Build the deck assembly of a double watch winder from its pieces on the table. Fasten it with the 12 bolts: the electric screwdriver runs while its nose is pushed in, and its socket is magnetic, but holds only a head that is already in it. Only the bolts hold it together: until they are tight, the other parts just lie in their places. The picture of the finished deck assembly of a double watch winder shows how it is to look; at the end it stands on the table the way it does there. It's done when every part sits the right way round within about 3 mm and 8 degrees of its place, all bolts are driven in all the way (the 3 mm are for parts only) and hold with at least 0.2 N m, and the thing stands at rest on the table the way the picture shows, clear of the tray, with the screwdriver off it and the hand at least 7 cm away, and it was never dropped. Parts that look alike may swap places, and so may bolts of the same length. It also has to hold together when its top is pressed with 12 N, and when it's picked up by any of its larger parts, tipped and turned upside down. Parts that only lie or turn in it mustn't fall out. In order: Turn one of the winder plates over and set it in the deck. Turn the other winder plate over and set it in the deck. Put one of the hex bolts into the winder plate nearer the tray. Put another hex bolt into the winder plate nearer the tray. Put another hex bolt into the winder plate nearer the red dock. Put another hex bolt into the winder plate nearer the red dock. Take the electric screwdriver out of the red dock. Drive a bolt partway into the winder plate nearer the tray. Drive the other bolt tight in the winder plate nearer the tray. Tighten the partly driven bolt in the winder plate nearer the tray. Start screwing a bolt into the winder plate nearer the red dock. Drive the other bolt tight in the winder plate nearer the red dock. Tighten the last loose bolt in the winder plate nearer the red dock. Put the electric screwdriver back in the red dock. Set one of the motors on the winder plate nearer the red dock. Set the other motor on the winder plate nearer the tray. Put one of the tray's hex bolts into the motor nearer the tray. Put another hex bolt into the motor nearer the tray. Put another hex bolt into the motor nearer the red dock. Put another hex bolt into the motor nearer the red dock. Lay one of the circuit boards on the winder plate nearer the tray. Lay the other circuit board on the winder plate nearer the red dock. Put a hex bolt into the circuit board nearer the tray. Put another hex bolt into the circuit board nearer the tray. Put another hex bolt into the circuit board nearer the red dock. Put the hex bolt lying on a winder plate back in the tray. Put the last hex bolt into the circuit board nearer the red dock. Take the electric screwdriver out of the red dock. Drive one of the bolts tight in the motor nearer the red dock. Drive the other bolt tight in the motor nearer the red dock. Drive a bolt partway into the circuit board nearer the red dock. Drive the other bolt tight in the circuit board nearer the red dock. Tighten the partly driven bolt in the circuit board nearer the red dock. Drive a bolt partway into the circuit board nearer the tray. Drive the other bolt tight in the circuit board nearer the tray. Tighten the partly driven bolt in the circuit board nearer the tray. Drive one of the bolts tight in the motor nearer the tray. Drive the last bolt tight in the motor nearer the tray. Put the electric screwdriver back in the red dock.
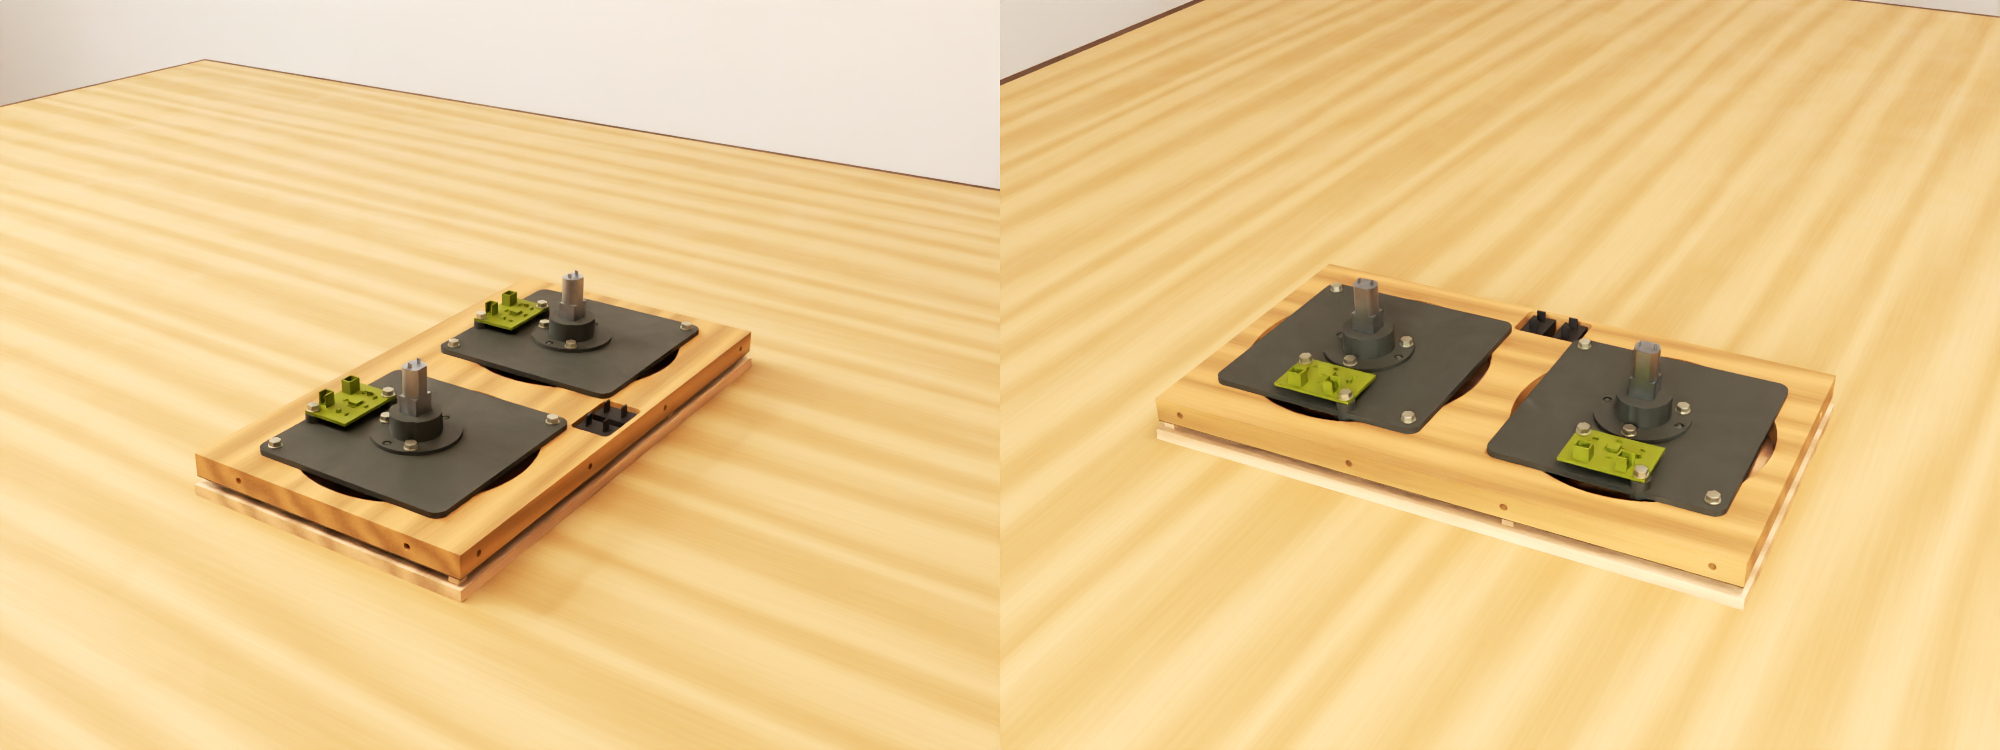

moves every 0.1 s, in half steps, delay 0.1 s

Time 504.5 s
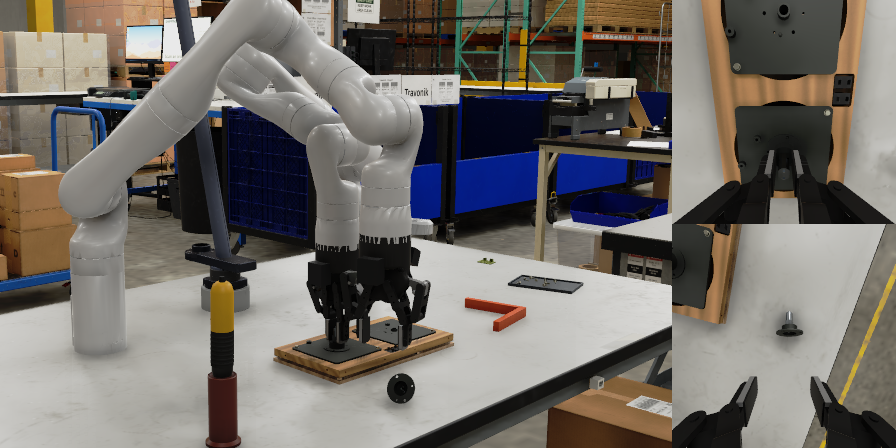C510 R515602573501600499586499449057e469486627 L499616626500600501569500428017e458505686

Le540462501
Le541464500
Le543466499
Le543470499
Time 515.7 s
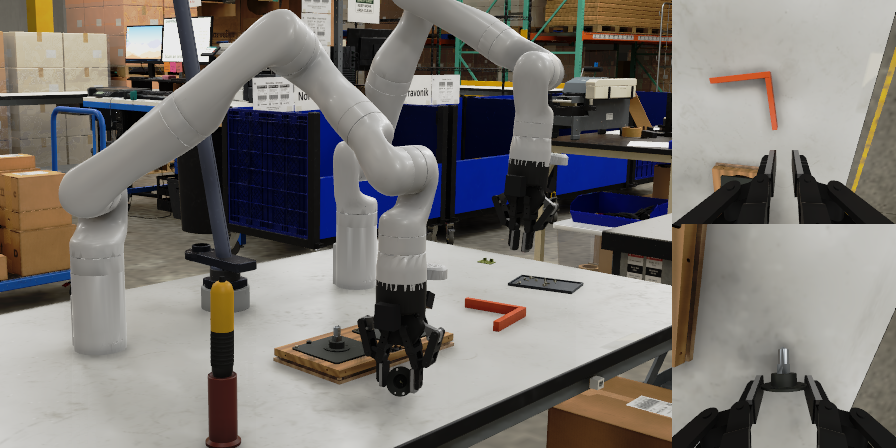C510 R522616581503600498585497448044e476494629 L582583671487599496581508441017e540465718

R503448527489510483500 L464466476495468527500
R506454538485514475500e456440576 L468470478498472524500
R508460541483518472500 L472474479498476521500
R507466546484518471500 L477478481498476521500
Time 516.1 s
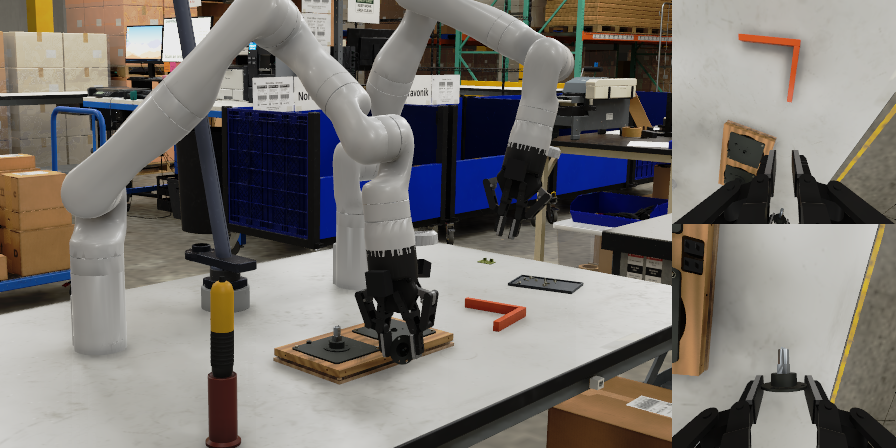C510 R523607589520597487576476440044e467482643 L576577666473596490589521459017e541466719

R504468543484516471500 L477478481499478520500
R504470540484514471500 L475478482501480518500
R506472541487514471500 L477476484501482518500
R506472538488514473500 L478478485501482518500
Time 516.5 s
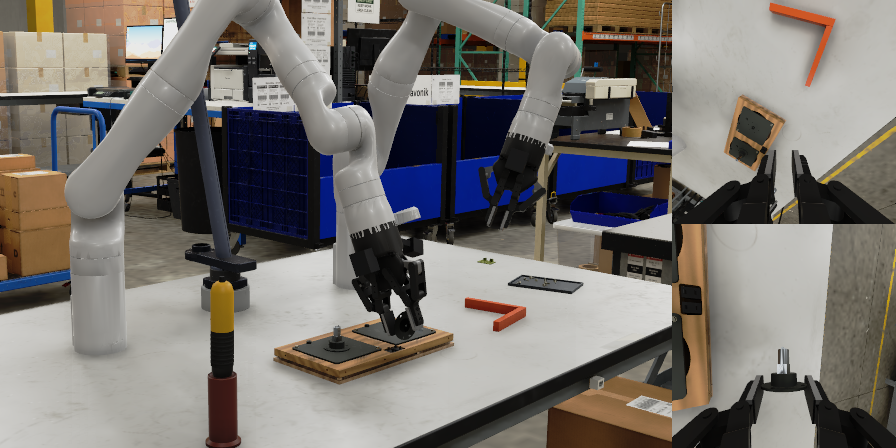C510 R524602597536590475564457436044e456473653 L571573663463592486590531471017e543467718

R504472534490512474500 L477480484501482518500
R504474534490512474500 L477482484501482518500
R503476533490512474500 L478480482502484520500
R503474533491510476500 L477478484504484519500
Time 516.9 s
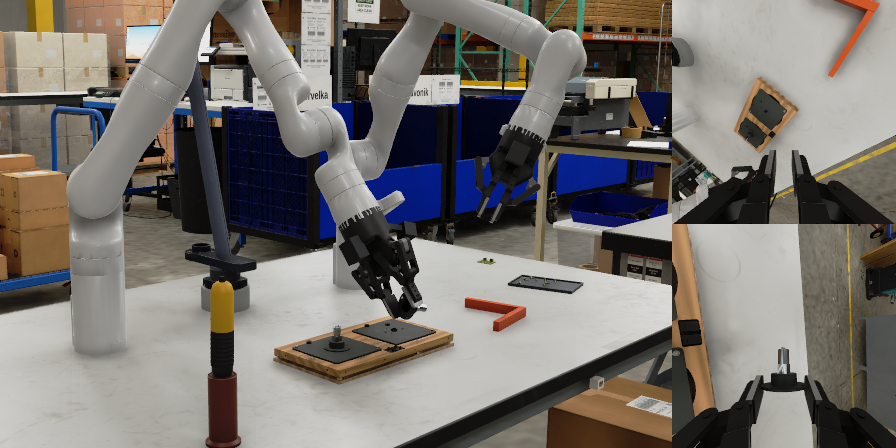C510 R525596604549580465548441435044e448468657 L566568659454587481588544483017e545468718

R503474530491510476500e480488502 L475480485504484519500
R506474533491510473500e488496517 L477478484504482519500
R506474538491510470500e496504531 L477476484505482523500
R507468540491510467500e503510547 L475474482506482524500
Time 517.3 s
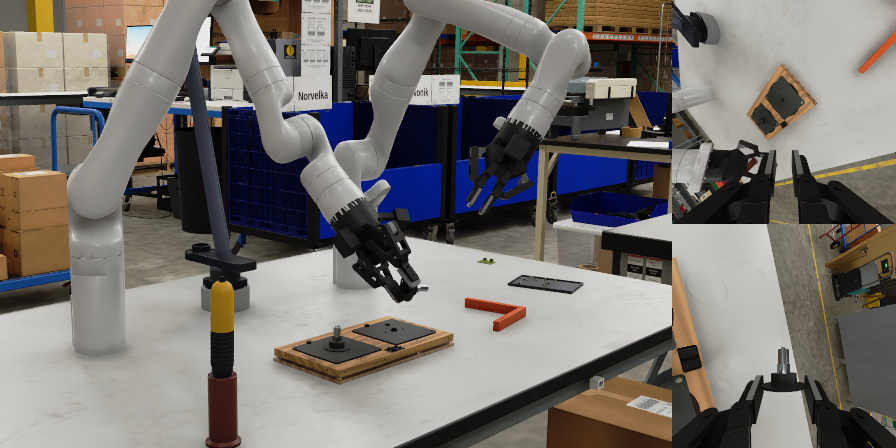C510 R526590611561566456530430436044e444466660 L561563656444580478583556496017e546468717

R507468543491510467500e509518565 L474474481506482524500
R505466547491508464500e514528585 L472472479506482524500
R504464551490508460500e515542607 L472472479506482524500
R504460551490510457500e514556624 L471474481509484524500
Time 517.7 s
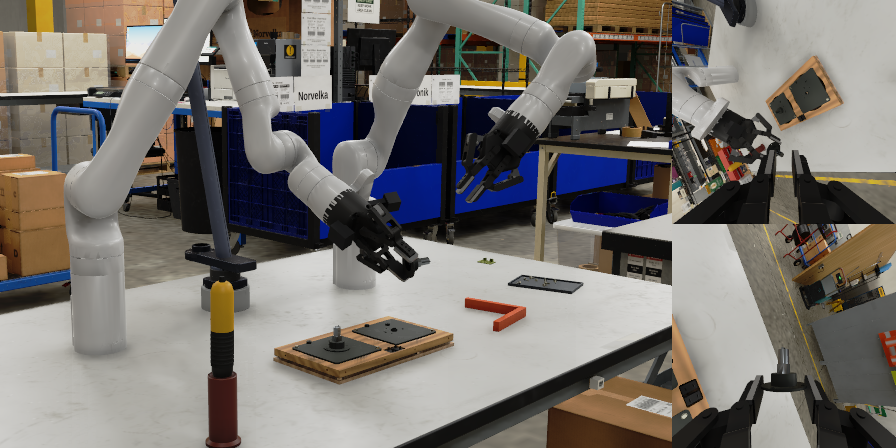C510 R527583621572546449506421439044e446471676 L555557652434571474571570510017e548470715

R508456553490508454500e509570633 L470476479509484524500
R509454554490508452500 L470482479508486523500
R508454558491506449500 L465494480505490517500
R506454560491504449500 L463508480502492511500
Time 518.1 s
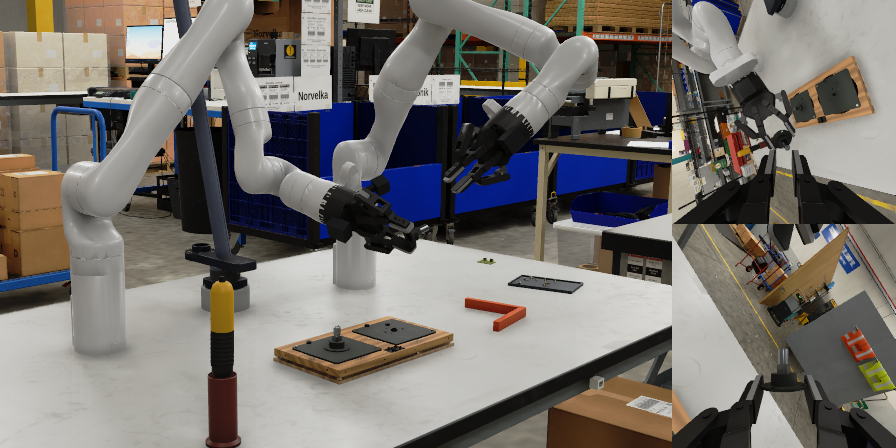C510 R529572632580516442475421444044e447485700 L549554647427562471558579521017e549471714

R505468547493502460500 L465516483
R503484527494502476500 L475518491
R501494510 L483510494500500500500
R503500503499500496500 L490506495
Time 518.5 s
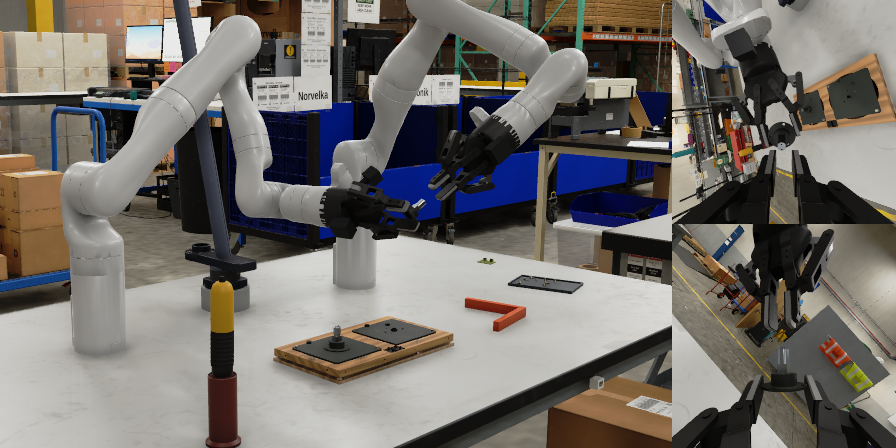C510 R529568639581498441459425447044e448496711 L543557645426560470556580523017e547471713

hold
hold
hold
hold
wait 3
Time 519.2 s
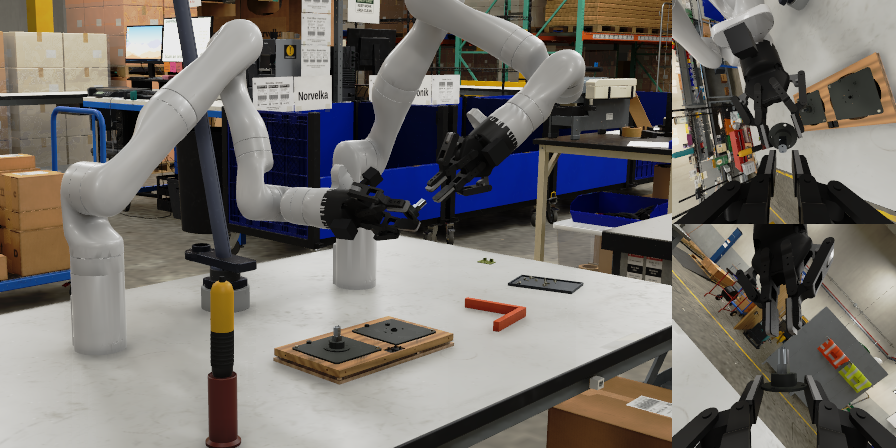C510 R529568639581497441459426447044e448496712 L542557644426560469556580523017e547471713

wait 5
L499502499
L496502498
L490506498
L486508497
L485510495
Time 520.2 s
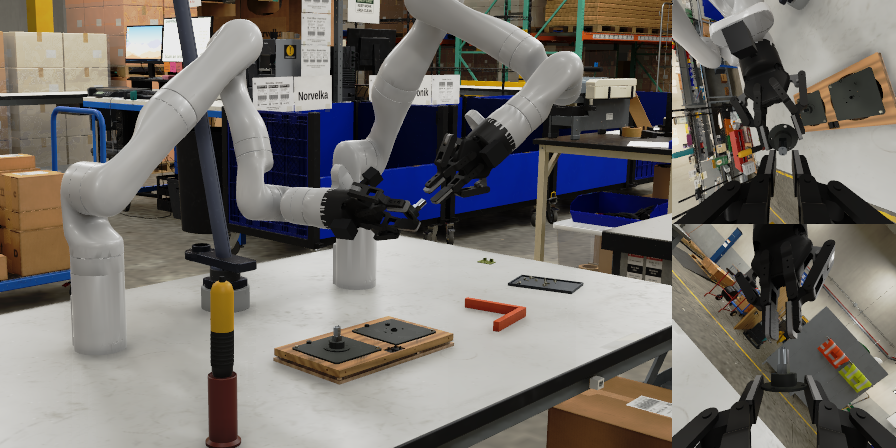C510 R529568639581497441459426447044e448496712 L540559644426560470556580523017e547471712

L485510492
L485512492
L485514495
L487514495
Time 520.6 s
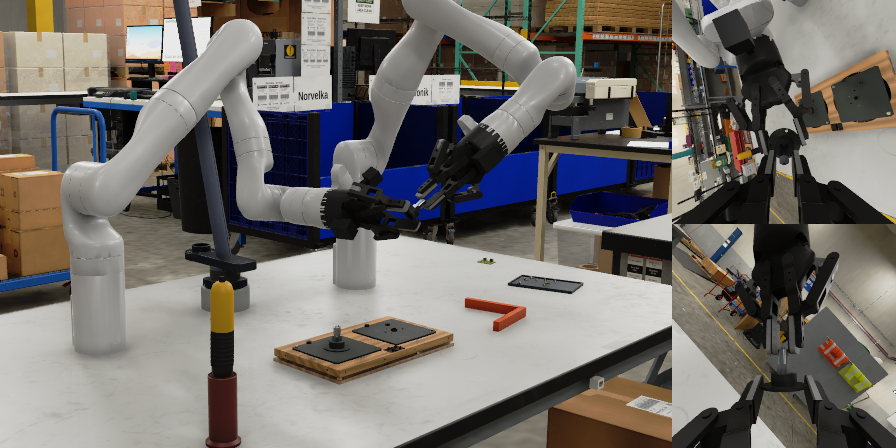C510 R529568639581497441459426447044e448496712 L537561643426560470556580523017e545471711

L486510494
L487510495
L490508495
L494506497
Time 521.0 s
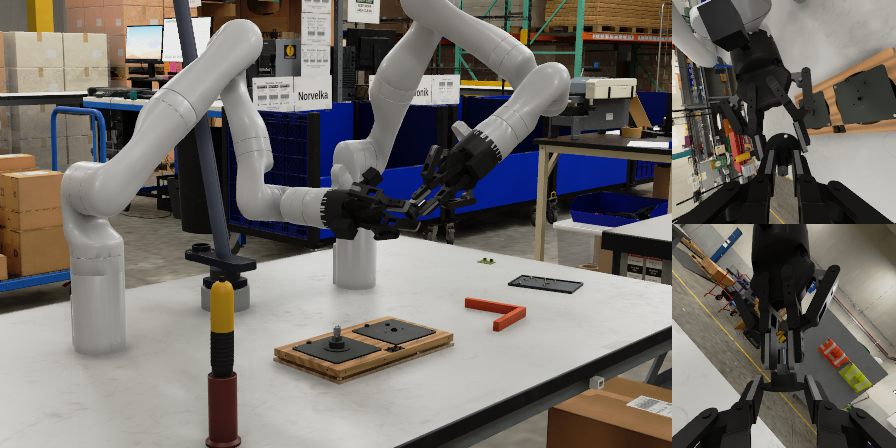C510 R529568639581497441459426447044e448496712 L535563642426560469556580523017e545471710

L496502498
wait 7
L499502499
hold
L496502498
R501498501 L496504498
hold
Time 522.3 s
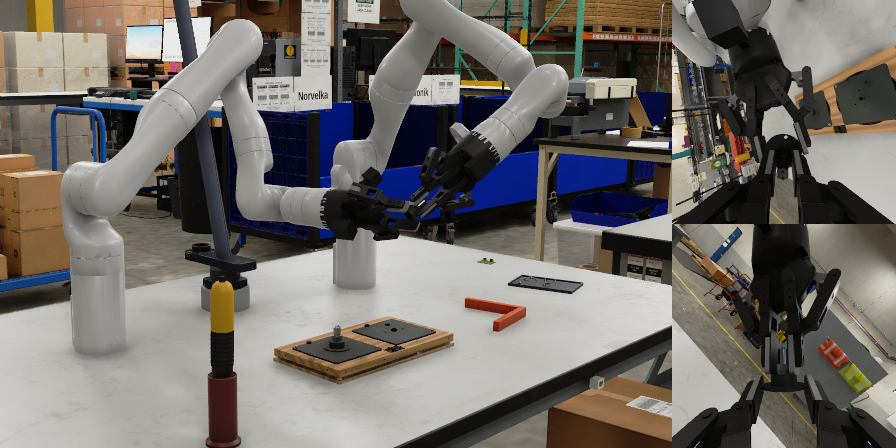C510 R529568639581497441459426447044e448496712 L534564641426560469556580523017e545471710

L496504498
L496504498501500501483
hold
hold
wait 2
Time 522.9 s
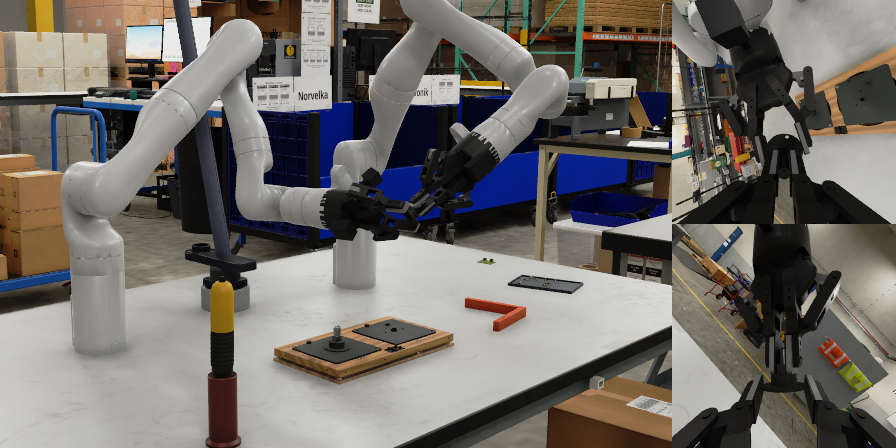C510 R529568639581497441459426447044e448497712 L534564641426560470555580523009e545472710

hold
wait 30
R501496501500498500515
R501496501500498500513
hold
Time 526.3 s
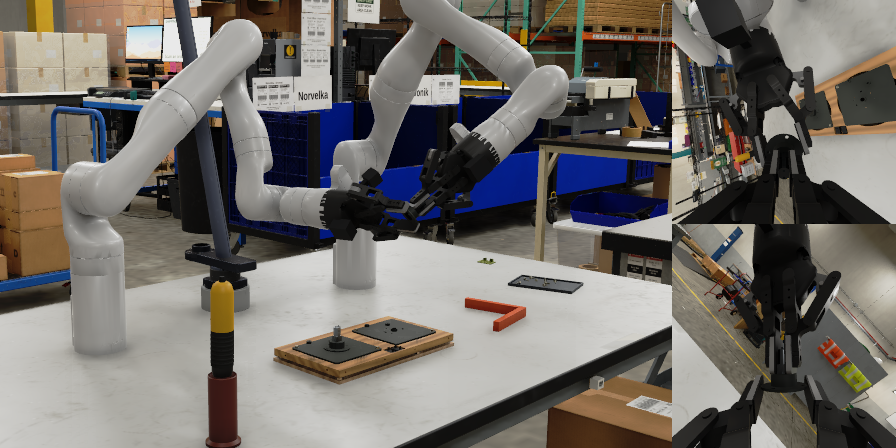C510 R529568639581497441459426447056e448496712 L534564641426560470555580523009e545472710

hold
hold
R499500501 L501496501
R496500504
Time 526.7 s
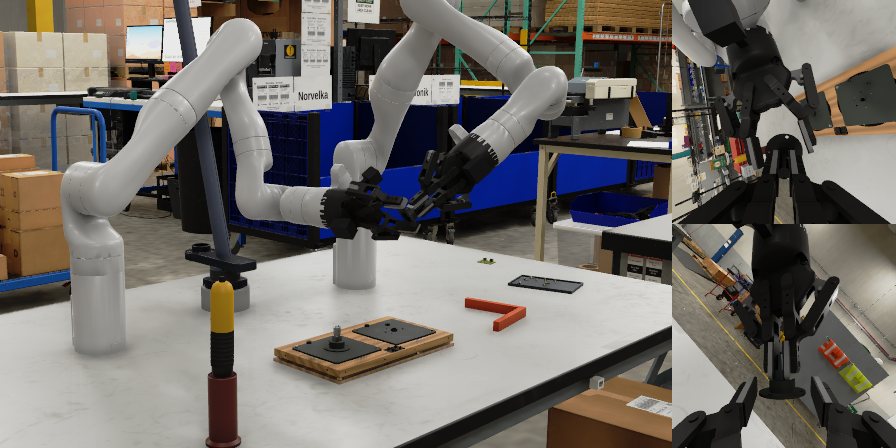C510 R529568639581497441459426447057e448496711 L534564641426560470555580523009e545472710

R485502511 L504496502
R474502516 L507496502
R466502513500504500500 L511492503
R463500502500506500500 L511490506
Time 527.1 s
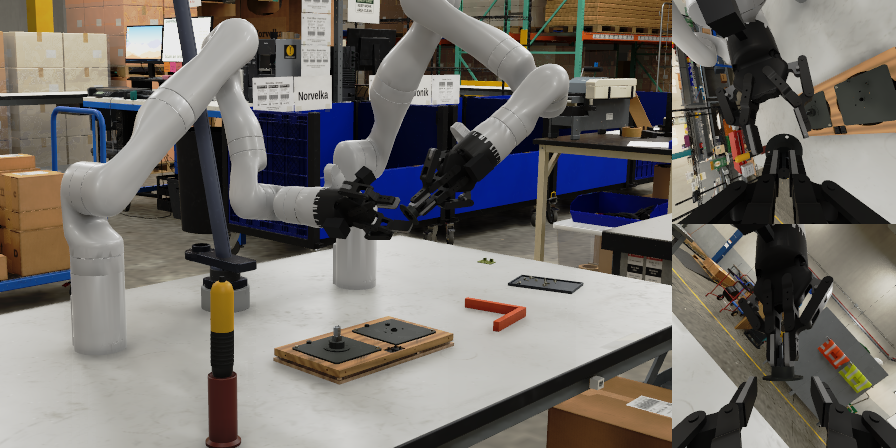C510 R524568642581497441459426447057e445496714 L535563642426560470555580523009e545471710

R470502471500510500500e497506508 L514492509497504494500
R481502436500516500500 L512500510493510487500
R483502409500522500500 L504522513491520473500
R482500405499522499500 L488548514486530458500
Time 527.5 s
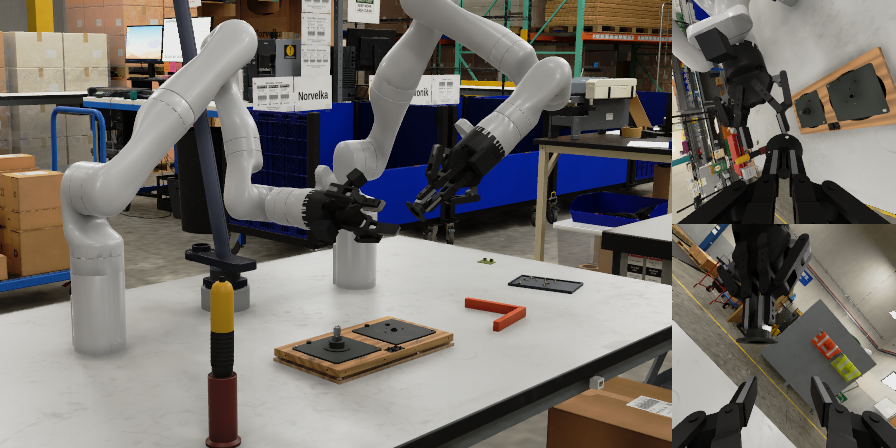C510 R519568630574497432453426452057e447497713 L537564644430566473565575515009e543470712

R481500406500522500500 L478566515484540447500
R478502406500524500500 L477572516484546441500
R472502406500524500500 L475572518487550441500
R466502408500522500500 L474574516491554443500
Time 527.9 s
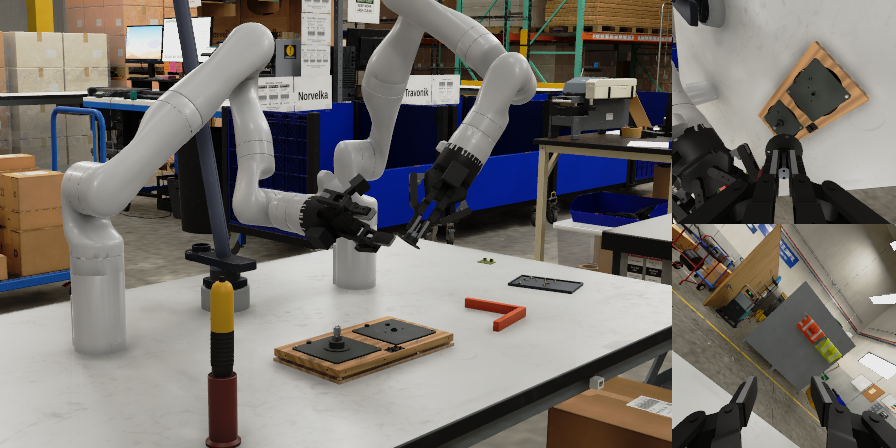C510 R514569610561497421445426461057e457499706 L533579647453586483588544482009e531465714

R461500408500524500500 L475576515495556445500
R459500409500524500500 L475574515499558446500
R454500412500524500500 L477574513505556449500
R446500419501524501500 L480572511507552455500
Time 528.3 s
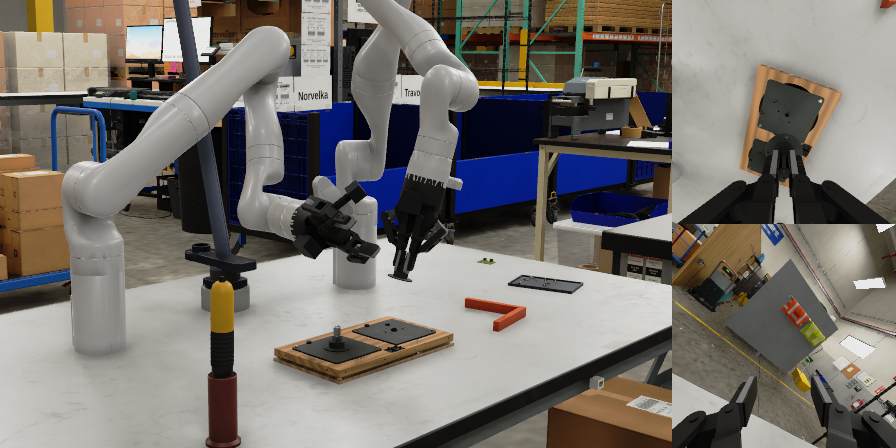C510 R505568590546496411439426471057e465501698 L527595650483598495582511444009e518465710

R440498424501524501500e525504468 L486570508507540466500
R436498426500522500500 L491566505505524479500
R435502430500522500500 L494556505502510490500
R432502432500524500500 L499542501500504497500
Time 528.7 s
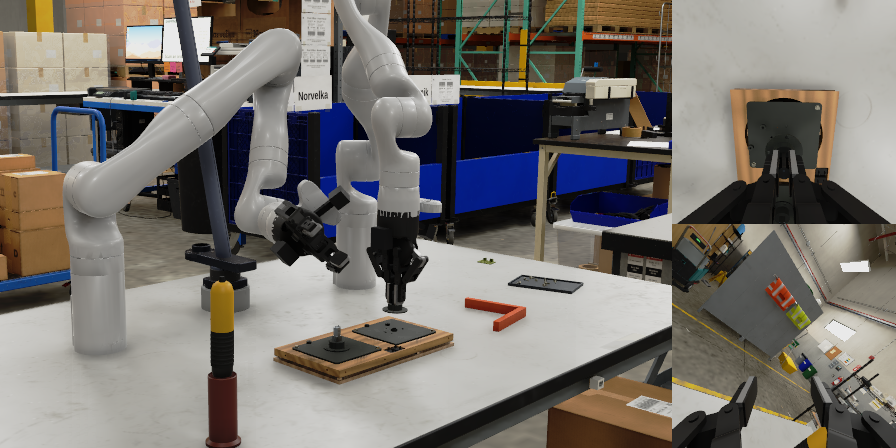C510 R491568574531497405436426482057e471502690 L525609651500600501570501428009e510470702

R432500435500522500500 L501526501
R431498438500522500500 L501512501
R444498454500518500500 L500504500
R460498472500512500500
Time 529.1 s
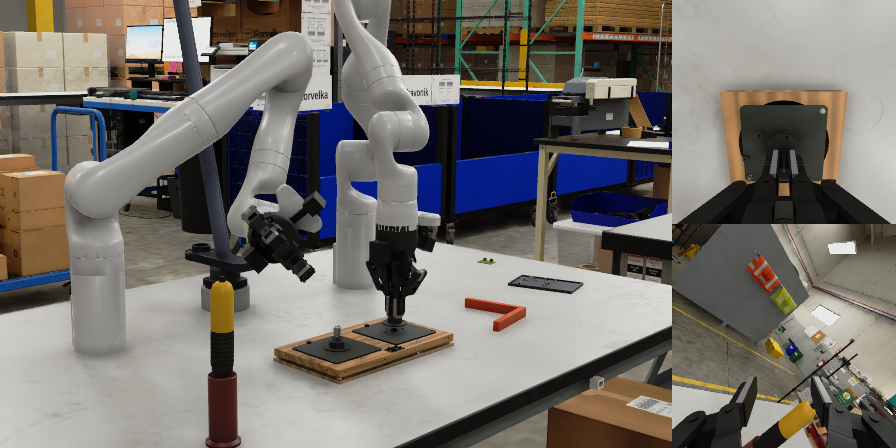C510 R477568561516496401434426492057e477504682 L525612651500600501569500428009e510472700

R479500487
hold
hold
R500500500
hold
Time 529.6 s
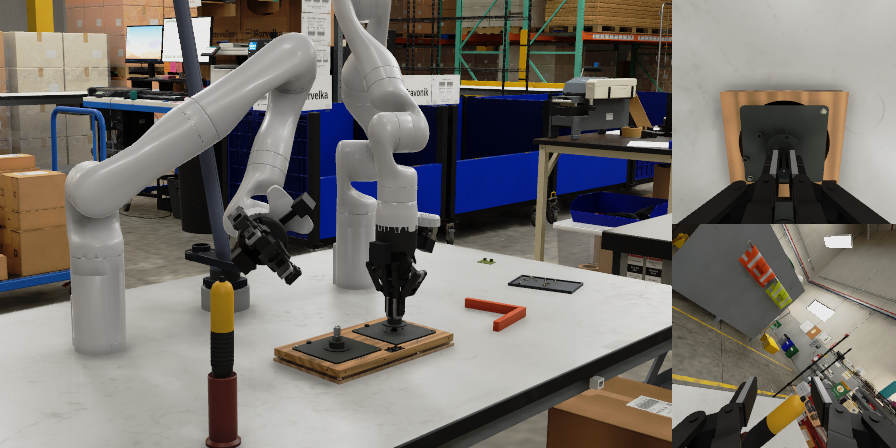C510 R475568560513497401433426494057e478504680 L525613651500600501569501428009e510472700

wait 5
L500502500
L500504500
L499508501
L499510501
L500510500
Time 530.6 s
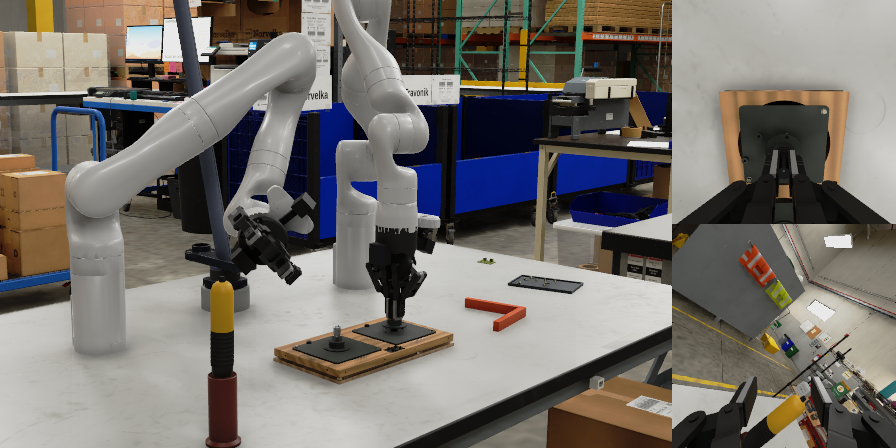C510 R475568560513497401433426494057e478504680 L525614651500600501569501428009e510473699

L500508500
L500508500
L500506500
L501504501
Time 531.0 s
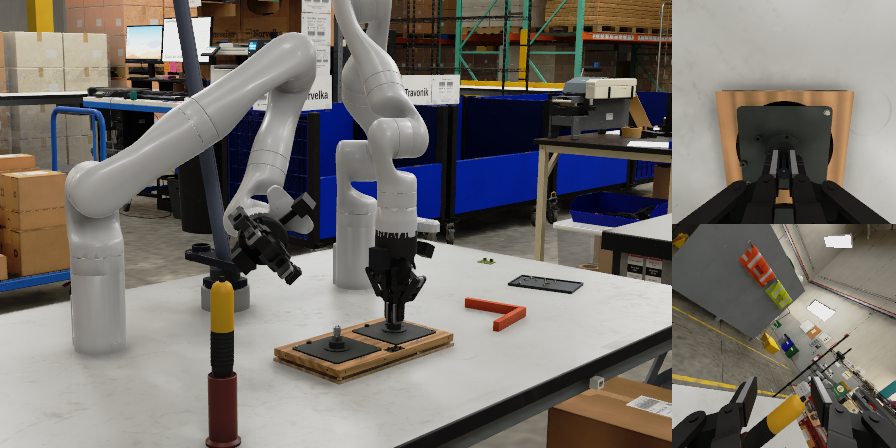C510 R475568560513497401433426494057e478504680 L525616651500600500569500428009e510473698

L501504501
hold
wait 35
L501502501500500500514
L501502501500500500508
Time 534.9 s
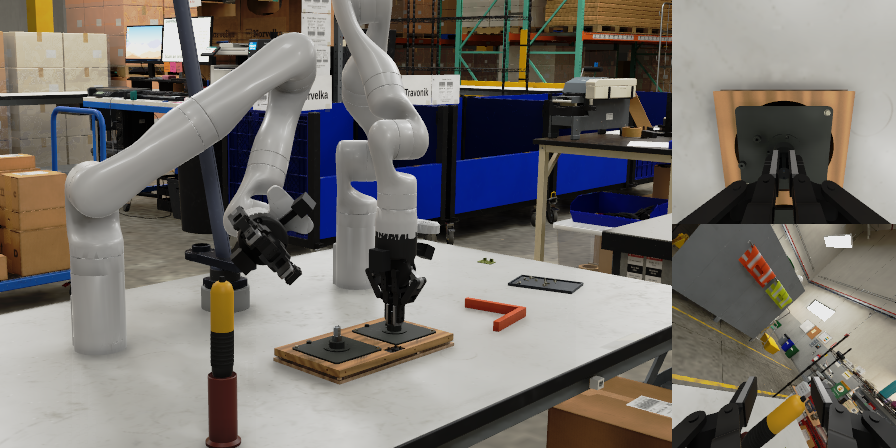C510 R475568560513497401433426494057e478504680 L525616651500600500569500428009e511473698

hold
hold
hold
hold
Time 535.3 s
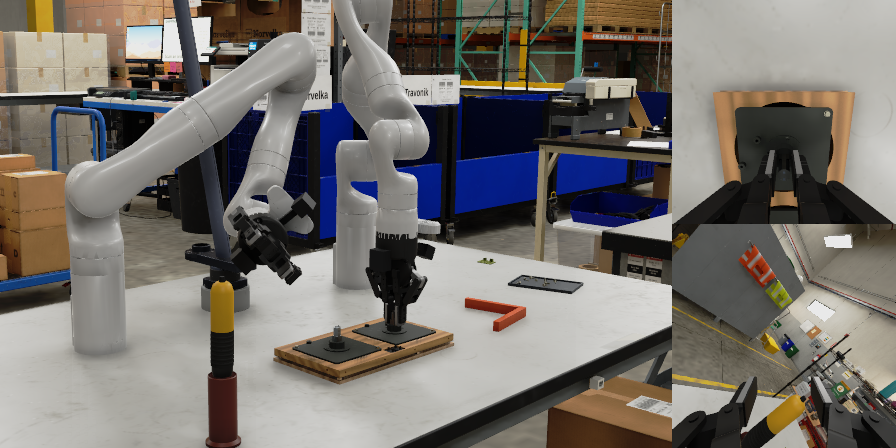C510 R475568560513497401433426494057e478504680 L525616651500600500569500428017e511473698

hold
L500498500
L500488500
L500470500
L503454500
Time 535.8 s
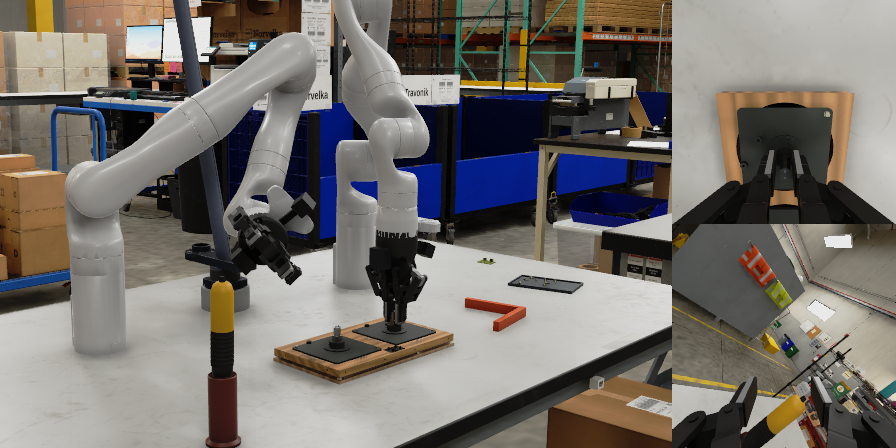C510 R475568560513497401433426494057e478504680 L525613652500600500569500428017e510472699

L514450515500498500500
L530452532500494500503
L548464551500490500503
L560480564500488500497
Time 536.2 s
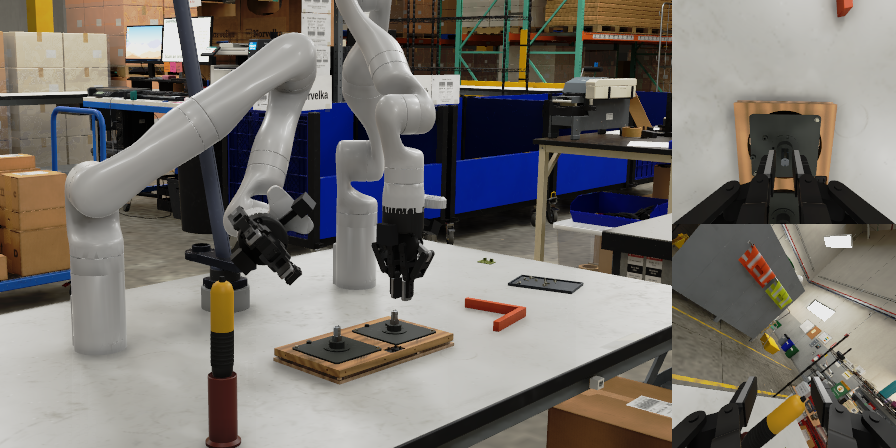C510 R475568560513497401433426494057e478504680 L533603660500600500573500432020e512466709

L567490572501488501500
L569492575500488500494
L572494578500486500500
L572496580501486499500
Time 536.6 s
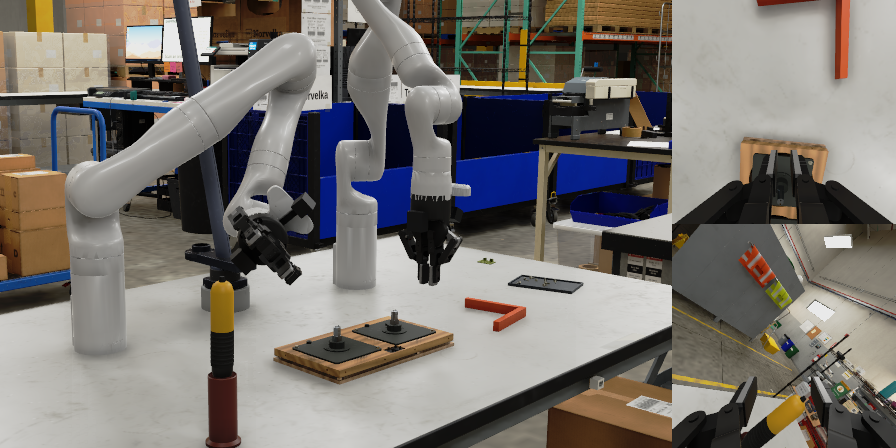C510 R475568560513497401433426494057e478504680 L546602674499600500578500438014e519462718

L574500579501486499500
L572504580500488500500
L571504582500488500500
L571502582500486500497
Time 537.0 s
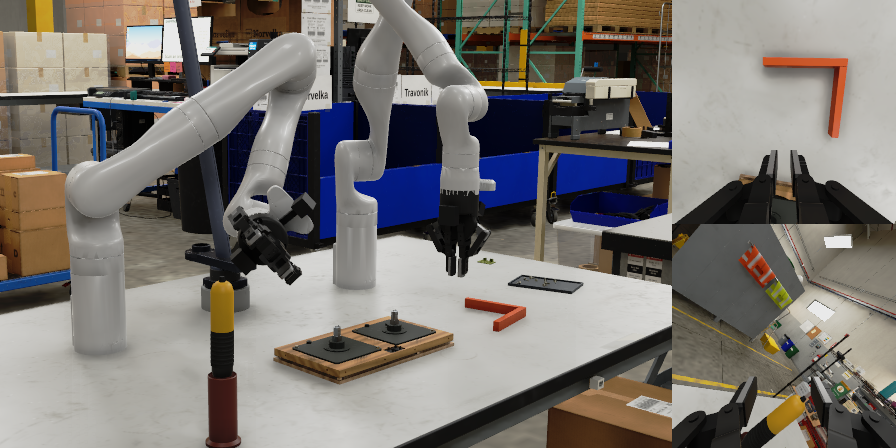C510 R475568560513497401433426494057e478504680 L562602691500600500584500446014e526460724

L571502582501486499500
L571502582501486499496
L569504580500488500507
L571506579500488500500
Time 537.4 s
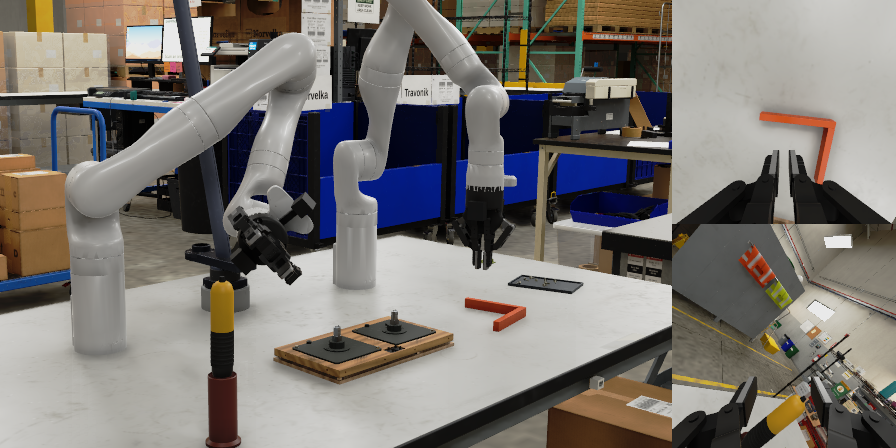C510 R475568560513497401433426494057e478504680 L577602709500600500589500454010e534459729

L569508580503486500500
L569508580501486499500
L569512583500486500500e557512523
L572514583500488500503
